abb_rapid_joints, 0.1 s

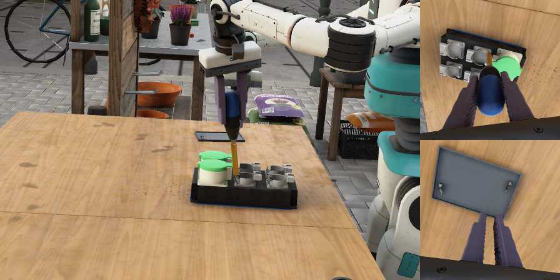R joints 48 52 -58 86 70 -83 -88, 487 -325 817, 1 10 -100, -91 -42 -5, 13. L joints 76 56 -71 98 97 -91 -23, 458 245 981, -7 -27 -96, 89 43 -18, 36. Torso joints 409. Base. Camera 337 1789 1363, 10 -96 -27, -99 -12 6
T_ROB_R: MoveAbsJ [48.4,51.6,-57.9,85.8,70.4,-82.5,-87.7], vmax, fine, tool0;
T_ROB_R: g_MoveTo 13.0;
T_ROB_L: MoveAbsJ [75.6,56.3,-71.2,97.7,97.3,-90.6,-22.6], vmax, fine, tool0;
T_ROB_L: g_MoveTo 35.8;
Set_torso [408.5];
Set_base [0.0,0.0,0.0];

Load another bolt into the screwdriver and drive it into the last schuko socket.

T_ROB_R: MoveAbsJ [50.6,48.9,-58.9,78.4,69.7,-86.9,-85.1], vmax, fine, tool0;
T_ROB_L: MoveAbsJ [75.6,56.3,-71.1,97.7,97.5,-90.7,-22.6], vmax, fine, tool0;
T_ROB_L: g_MoveTo 26.3;
Set_base [0.0,-0.1,0.0];
